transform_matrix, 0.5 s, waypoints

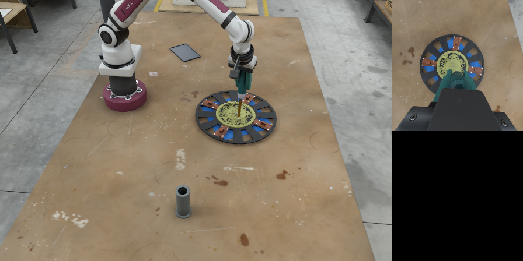R 459 -86 925, 12 31 -94, 93 -37 0, 28. Camera 385 -996 1563, -7 72 -69, 100 10 0
matrix: 0.345 0.931 0.123 0.459 0.879 -0.366 0.307 -0.086 0.330 0.002 -0.944 0.925; gripper: 0.028

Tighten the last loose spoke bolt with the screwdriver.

matrix: 0.374 0.917 0.136 0.436 0.863 -0.398 0.310 -0.129 0.339 0.001 -0.941 0.936; gripper: 0.000
